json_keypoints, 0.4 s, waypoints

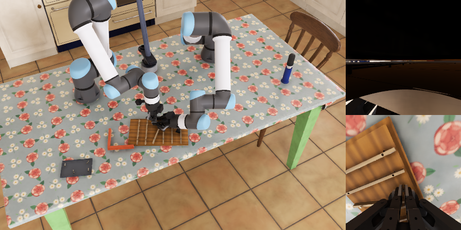R 446 -156 802, 0 1 -100, -66 76 0, 4. L 462 -143 798, -70 -61 -37, 66 -76 0, 30. Camera 1603 -565 2151, -62 28 -73, 42 91 -1
{"right": {"points": [445.8, -157.0, 922.1, 454.2, -165.2, 802.1, 438.3, -146.9, 802.2]}, "left": {"points": [545.9, -69.6, 842.6, 478.1, -161.3, 797.7, 445.6, -123.8, 797.7]}}

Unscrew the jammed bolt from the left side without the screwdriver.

{"right": {"points": [446.5, -157.6, 917.1, 453.7, -164.5, 797.1, 440.4, -149.0, 797.2]}, "left": {"points": [545.2, -69.8, 842.7, 474.0, -157.6, 797.8, 448.1, -127.6, 797.7]}}
